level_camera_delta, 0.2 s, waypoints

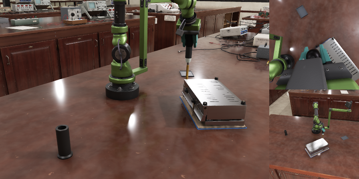R 253 212 1158, 22 85 48, 92 -1 -40, 39. Camera 479, 0 35 94, 100 0 0

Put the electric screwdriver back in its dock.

R501499502500500500490
